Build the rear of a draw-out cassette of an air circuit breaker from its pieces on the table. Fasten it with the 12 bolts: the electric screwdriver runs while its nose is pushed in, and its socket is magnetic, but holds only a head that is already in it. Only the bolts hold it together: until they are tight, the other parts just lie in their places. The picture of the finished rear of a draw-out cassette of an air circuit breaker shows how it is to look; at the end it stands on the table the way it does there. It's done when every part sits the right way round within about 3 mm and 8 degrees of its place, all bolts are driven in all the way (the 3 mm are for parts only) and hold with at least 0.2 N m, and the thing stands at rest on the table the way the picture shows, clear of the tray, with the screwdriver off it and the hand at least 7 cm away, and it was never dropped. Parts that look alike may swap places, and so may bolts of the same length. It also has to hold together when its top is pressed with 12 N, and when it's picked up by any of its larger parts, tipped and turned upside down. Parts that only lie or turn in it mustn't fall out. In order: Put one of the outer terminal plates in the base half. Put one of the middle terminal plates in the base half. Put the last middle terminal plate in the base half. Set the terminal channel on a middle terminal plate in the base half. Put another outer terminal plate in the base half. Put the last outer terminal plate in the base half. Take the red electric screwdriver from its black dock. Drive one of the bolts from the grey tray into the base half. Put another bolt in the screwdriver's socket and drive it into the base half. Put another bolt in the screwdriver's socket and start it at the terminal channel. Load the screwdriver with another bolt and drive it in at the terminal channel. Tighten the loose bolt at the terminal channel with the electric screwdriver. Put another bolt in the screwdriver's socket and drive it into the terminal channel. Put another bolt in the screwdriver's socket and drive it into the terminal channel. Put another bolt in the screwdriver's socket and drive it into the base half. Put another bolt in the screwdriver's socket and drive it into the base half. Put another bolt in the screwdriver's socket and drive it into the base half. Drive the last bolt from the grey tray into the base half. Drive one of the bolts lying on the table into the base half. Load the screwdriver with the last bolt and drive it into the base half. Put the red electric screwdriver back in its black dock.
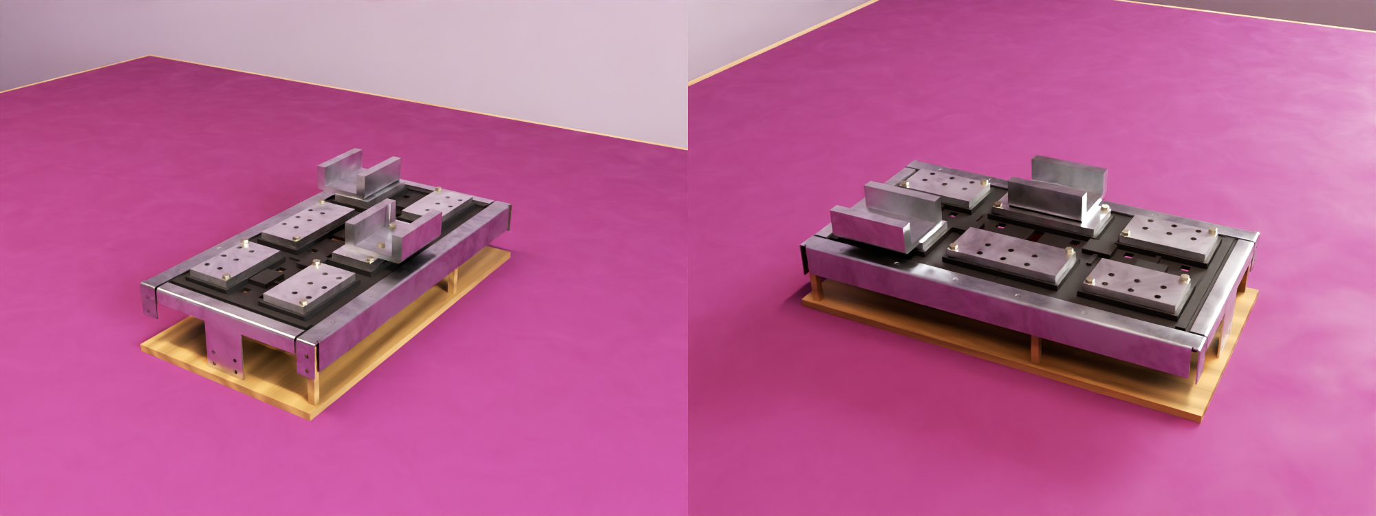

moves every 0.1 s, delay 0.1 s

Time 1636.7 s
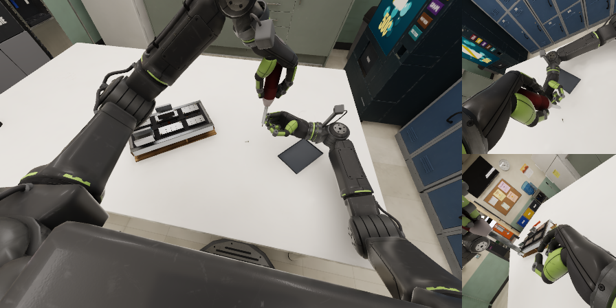C556 R524608346408510462462501593000t518538604i519556606m507543571r490540563l479539557e580612266 L521570342496600502403496475026t516478624i524437625m506436625r490457556l478458551e439565325 E512556

R490516513518502459500m500500501r500500501l500500501 L457502514500494500500
R487518513518502459500 L453505516500494500500
R485520512518502458500i500501500 L453507515500494500500
R485521510518502459500 L454508515500494500500
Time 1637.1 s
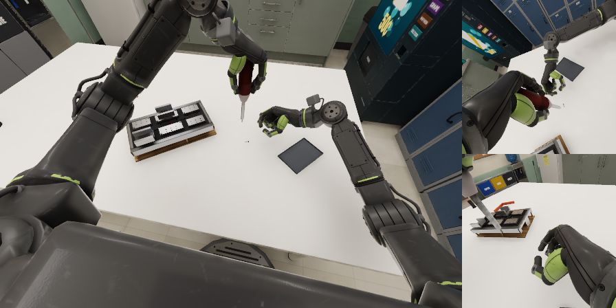C556 R522618353432569474464500593003t517533606i518560608m506543574r490540566l479539559e586603272 L504572348496600501406496466026t516478624i524437625m506436625r490457556l478458551e426568322 E512556

R486522509518502460500 L455509516500494500500i499508498
R488521508516503466500 L455510516500494500500
R491518506513502473500 L455512515500494501500
R495513503508501482500 L457514514500494501500
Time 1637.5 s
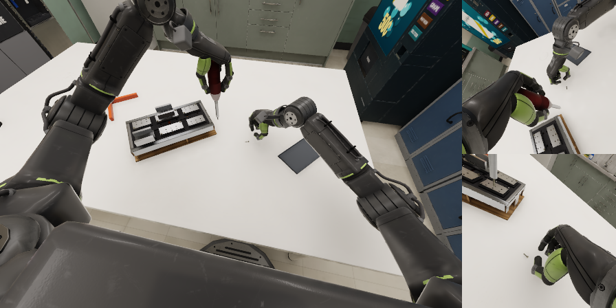C556 R518629358481598497466496594004t517533606i518561608m506543574r490540566l479539560e583599279 L484577356496600501409497458026t516478624i524437625m506436625r490457556l478458551e411571316 E512556

R498507501504501491500 L459517515500494500500
L463518514500494500500
L468518510500495501500
L477514506500497501500
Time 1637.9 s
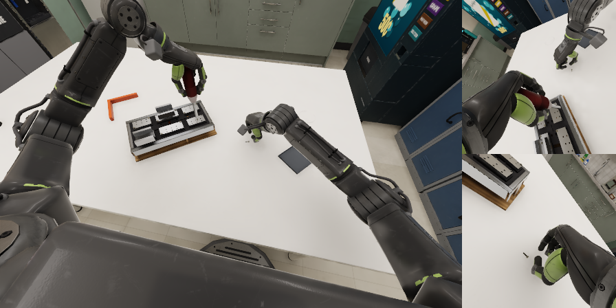C556 R517633359498600504467495594004t517533606i518561608m506543574r490540566l479539560e579600280 L466585363496600500414497450026t516478624i524437625m506436625r490457556l478458551e400574309 E512556

L487508503500498500500
R500499499 L494503500m500507497
L498501499
L501499498501500501500
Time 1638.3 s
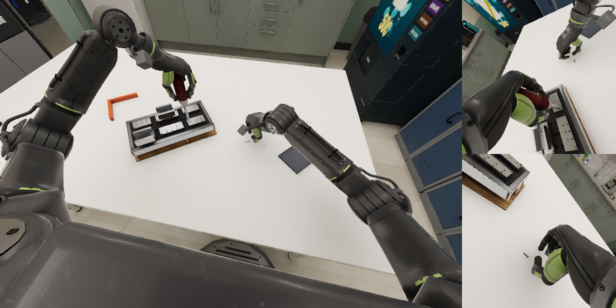C556 R517633359498600504467495594004t517533606i518561608m506543574r490540566l479539560e579600280 L459590365496600500415496447026t516478624i524437625m506436625r490457556l478458551e396576305 E512556

hold
L501498499
hold
hold
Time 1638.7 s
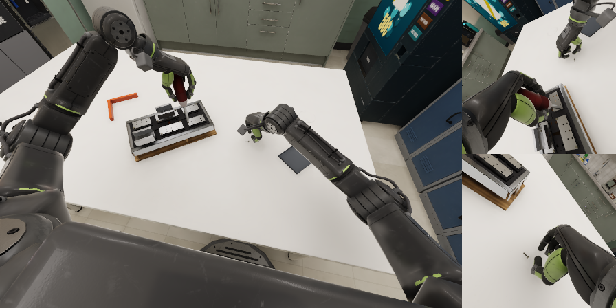C556 R517633359498600504467495594004t517533606i518561608m506543574r490540566l479539560e579600280 L459590365495600501415496447026t516478624i524437625m507436625r490457556l478458551e395576305 E512556

hold
L501497498
hold
hold
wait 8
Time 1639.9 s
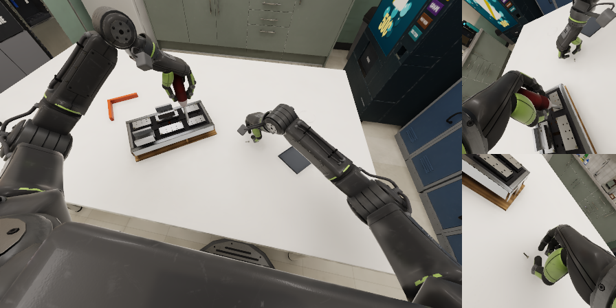C556 R517633359498600504467495594004t517533606i518561608m506543574r490540566l479539560e579600280 L459590365495600501415496447026t516478624i524437625m507436625r490457556l478458551e396576305 E512556

hold
hold
hold
Lm499507497
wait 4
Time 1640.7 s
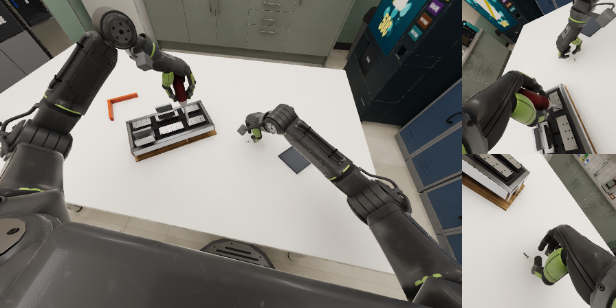C556 R517633359498600504467495594004t517533606i518561608m506543574r490540566l479539560e579600280 L459590365495600501415496447026t516478624i524437625m506436625r490457556l478458551e396576305 E512556

hold
hold
hold
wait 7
L501498499
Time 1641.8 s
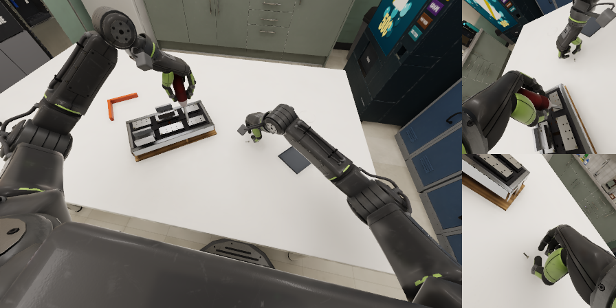C556 R517633359498600504467495594004t517533606i518561608m506543574r490540566l479539560e579600280 L459590365495600501415496447026t516478624i524437625m506436625r490457556l478458551e396576305 E512556

L502500499
L503502498
L502503498
L501502498
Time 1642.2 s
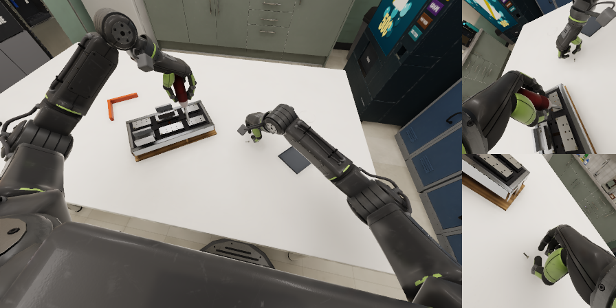C556 R517633359498600504467495594004t517533606i518561608m506543574r490540566l479539560e579600280 L459591365495600501415496447026t516478624i524437625m506436625r490457556l478458551e396576305 E512556

L501502498
L501502499
L500502499
L500501499
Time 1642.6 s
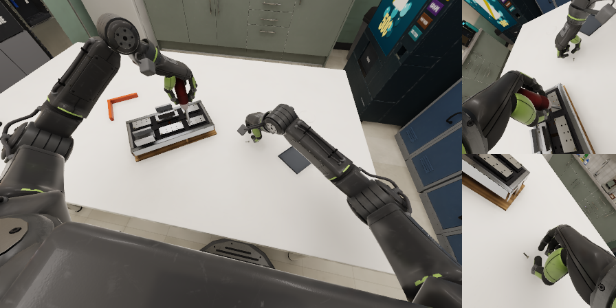C556 R517633359498600504467495594004t517533606i518561608m506543574r490540566l479539560e579600280 L459593365495600501415496447026t516478624i524437625m506436625r490457556l478458551e395577304 E512556

L501500499
L501500499
hold
hold
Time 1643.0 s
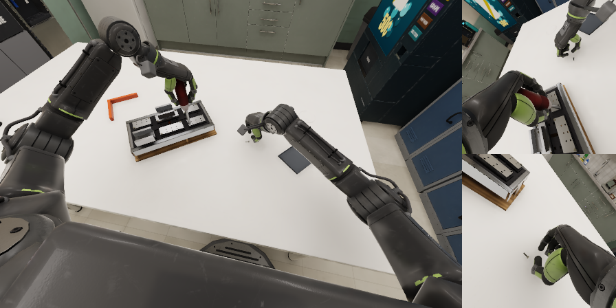C556 R517633359498600504467495594004t517533606i518561608m506543574r490540566l479539560e579600280 L459594365495600501415496447026t516478624i524437625m506436625r490457556l478458551e395578304 E512556

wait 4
L501499499t501478494i498512496m500510496
L501502498t502475493i498513496m500511495
L501504498t502472492i497516495m500514495
L500505499
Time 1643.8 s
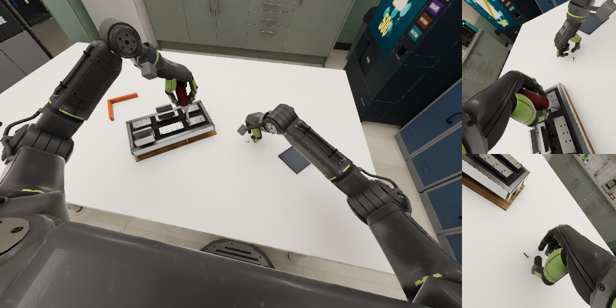C556 R517633359498600504467495594004t517533606i518561608m506543574r490540566l479539560e579600280 L459595365495600501415496447025t515477624i524438625m506436625r490457556l478458551e395578304 E512556

L500505499
L500505499
L500505499t502472491
hold
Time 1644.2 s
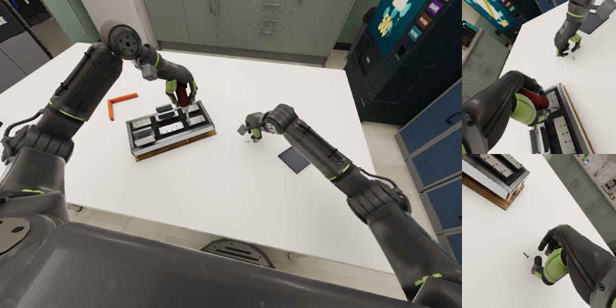C556 R517633360498600504467495594004t517533606i518561608m506543574r490540566l479539560e579600281 L459596365496600501415497447025t515478624i524438626m506437625r490457556l478458551e395578304 E512556

L500505499
hold
hold
L500505498
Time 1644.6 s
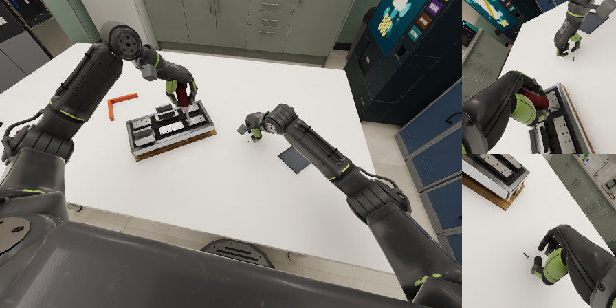C556 R517633360498600504467495594004t517533606i518561608m506543574r490540566l479539560e579600281 L459596365496600501415497447025t516477624i524438626m506437625r490457556l478458551e395578304 E512556

hold
L500505499
R501499499
hold
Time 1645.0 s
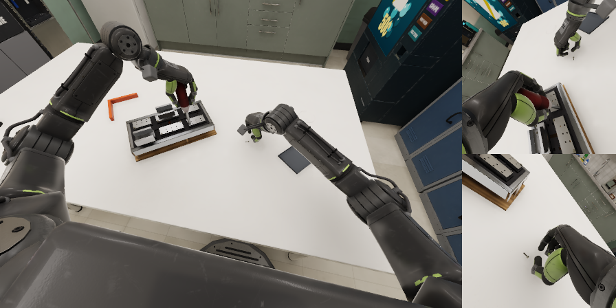C556 R517633360498600504467495594004t517533606i518561608m506543574r490540566l479539560e579600281 L459596365496600501415497447025t516477624i524438626m506437625r490457556l478458551e395579304 E512556

hold
hold
hold
L500505498e502506498
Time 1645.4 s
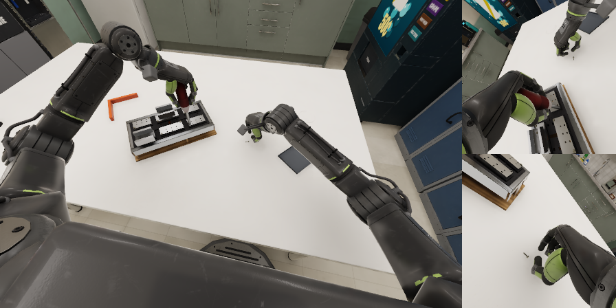C556 R517633360498600504467495594004t517533606i518561608m506543574r490540566l479539560e579600281 L459596365496600501415497447025t516477624i524438626m506437625r490457556l478458551e395579304 E512556

hold
hold
L501505499
hold
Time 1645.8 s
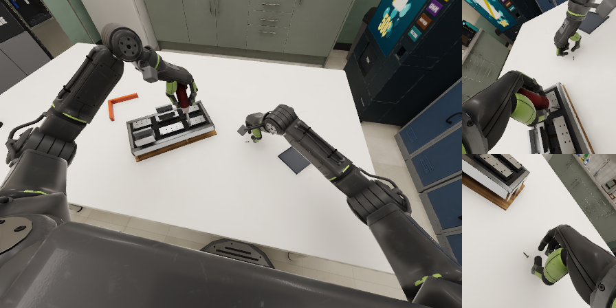C556 R517634360498600504467495594004t517533606i518561608m506543574r490540566l479539560e579600281 L459597365496600501415497447025t516477624i524438626m506437625r490457556l478458551e395580303 E512556

hold
L500505498
hold
hold
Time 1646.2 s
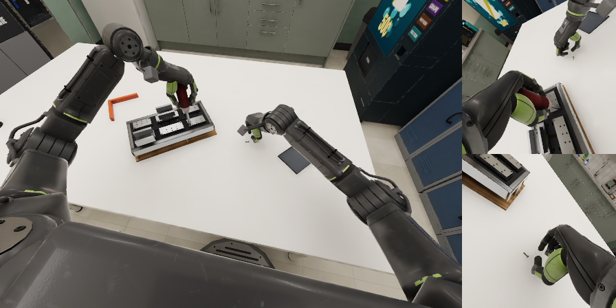C556 R517634360498600504467495594004t517533606i518561608m506543574r490540566l479539560e579600281 L459597365495600501415497447025t515477624i524438626m506437625r490457556l478458551e396580303 E512556

L500505499
R500500499
R498503498
R497505497 L500505498
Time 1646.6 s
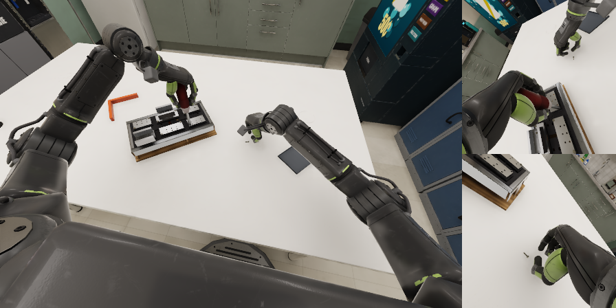C556 R517634360498600504467495594004t517533606i518561608m506543574r490540566l479539560e579600281 L459597365495600501415497447025t516477624i524438626m506437625r490457556l478458551e396580303 E512556

R498505497501499500500
R498504498
R498504498 L500505499
R497504497
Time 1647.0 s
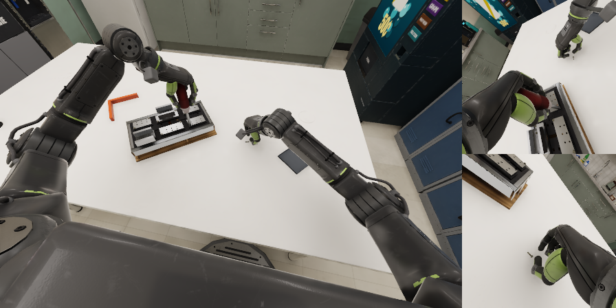C556 R516636359498600505466494594004t517533606i518561608m506543574r490540566l479539560e578601280 L459597365495600501415497447025t515477624i524438626m506437625r490457556l478458551e396580303 E512556

R498504497
R499504498 L500506498
R499504498
R498504498
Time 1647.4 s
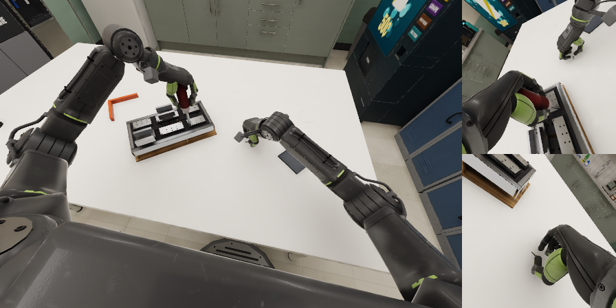C556 R515639358498600505466494594004t517533606i518561608m506543574r490540566l479539560e578602279 L459597365496600501415497447025t515477624i524438626m506437625r490457556l478458551e396580303 E512556

R498504498 L500505499
R499504498
R500504499
R500503499 L500506498
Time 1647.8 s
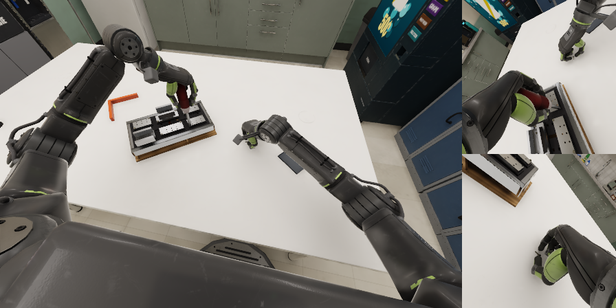C556 R514641358498600505466494594004t517533606i518561608m506543574r490540566l479539560e577603279 L459597365496600501415497447025t516477624i524438626m506437625r490457556l478458551e396580303 E512556

hold
R500500499
Lt493472492m500511495
hold
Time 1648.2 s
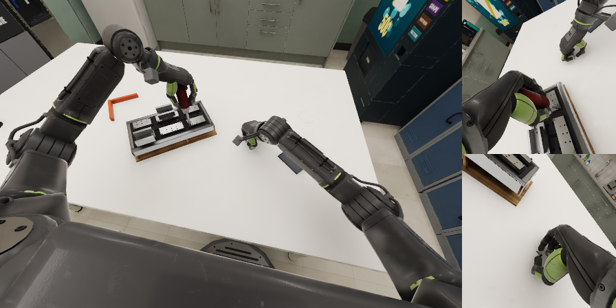C556 R514642358498600505466494594004t517533606i518561608m506543574r490540566l479539560e577604278 L459597365495600502416497446024t521477624i523438626m506438625r490457556l478458551e395580303 E512556

hold
Lt494472491
Li498515495
R501501499t501500501 Lt494472491
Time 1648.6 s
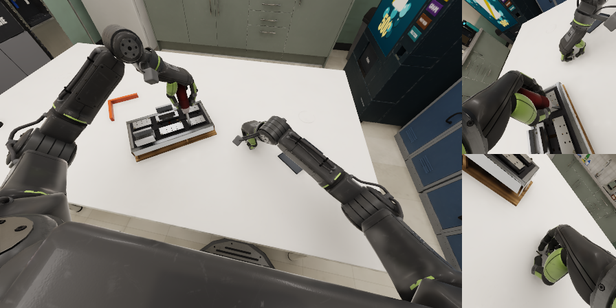C556 R514642358498600505466494594004t517533606i518561608m506543574r490540566l479539560e577604278 L459597365496600501415497447024t519477624i523438626m506438625r490457556l478458551e395580303 E512556

Lt493472491
hold
R501502500t500501500i500499499 Li498514495
Rt500503498i500496498m500500499r500500499l500500499
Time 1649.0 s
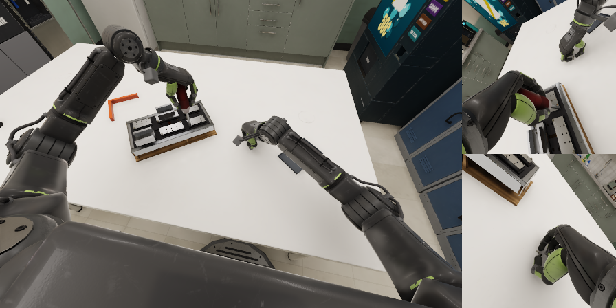C556 R514642358498600505466494594003t517534606i518561608m506543574r490540566l479539560e577604278 L459597365496600501415497447024t518477624i524438626m506437625r490456556l478458551e395580303 E512556

Rt501505498i501495498m500500497r500500497l501500497 Lt493472491
Rt501505498i501495498
R500500499t501504499i501496499m500500497r500500497
R500500499m500500497r500500497l501500497 Lt493472491
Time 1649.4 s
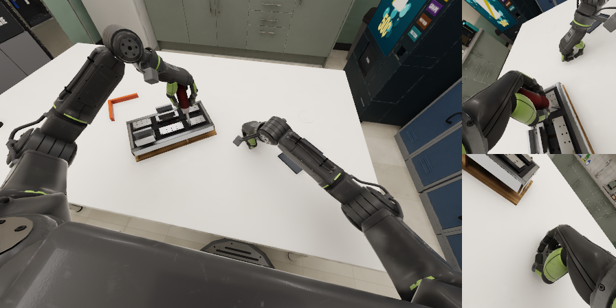C556 R514642358498600505466494594000t518538604i519556606m506543571r490540563l479539557e577604278 L459597365496600501415497447024t518477624i524438626m506437625r490456556l478458551e396580303 E512556

Rt500502500i500498500m500500497
R501501499t500502500i500498500m500500497r500500497
Rm500500497r500500497l500500498 Lt493472491
R501502499t500500501i500499501m500500497
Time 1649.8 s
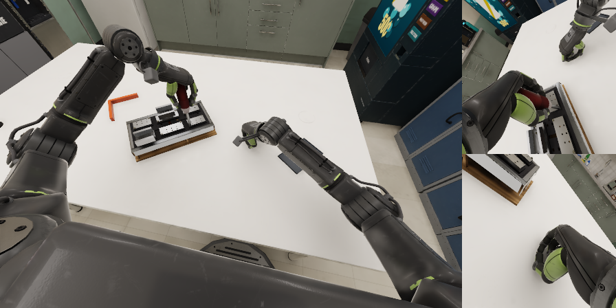C556 R514642358498600505466494594000t518540604i519554605m506543568r490540560l480539554e577604278 L459597365496600501415497447024t518477624i524438626m506437625r490456556l478458551e396580303 E512556

Ri500500501m500501498r499501498l500501499 Lt492472491
Rt499499501m500501500r499502500l500501500
R501502499t500500501
hold
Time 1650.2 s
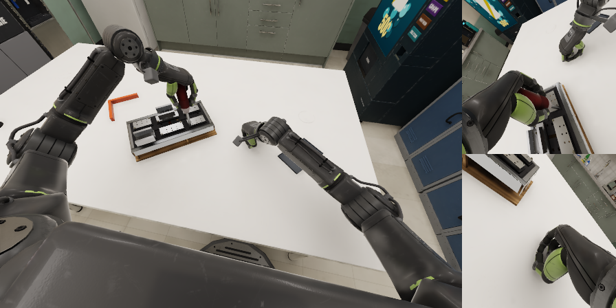C556 R514642358498600506466494594000t518540604i519554606m506544565r490541558l479540553e577604278 L459597365496600501415497447025t517478624i524438626m506437625r490456556l478458551e396580303 E512556

Rt500501500i500499500l500501500
hold
Rm500500501l500500501
Rr500500501 Lt492472491
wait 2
Li498513496
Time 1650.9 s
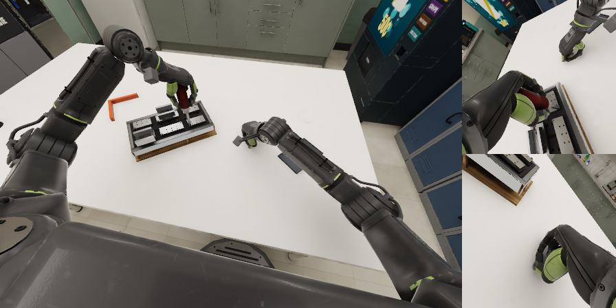C556 R514642358498600506466494594000t518540604i519554606m506544567r490542560l478540554e577604278 L459597365496600501415497447025t516478624i524439626m506437625r490456556l478458551e396580304 E512556

hold
hold
Re480522487 Lm500513494
R501501499
